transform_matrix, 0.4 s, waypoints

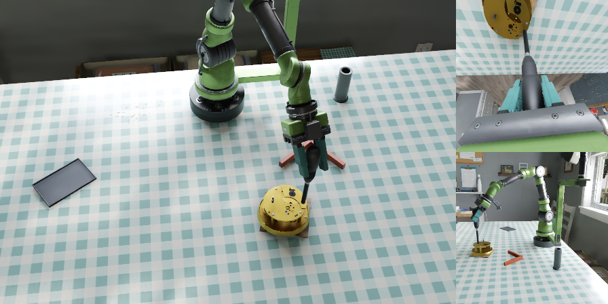R 471 178 996, 55 16 -82, -28 96 0, 39. Camera 1229 -98 1974, -64 7 -76, 11 99 0
matrix: -0.784 -0.281 0.554 0.471 -0.231 0.960 0.161 0.178 -0.577 -0.001 -0.817 0.996; gripper: 0.039

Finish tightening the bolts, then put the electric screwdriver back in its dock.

matrix: -0.784 -0.282 0.554 0.459 -0.231 0.959 0.162 0.183 -0.577 -0.001 -0.817 0.986; gripper: 0.029
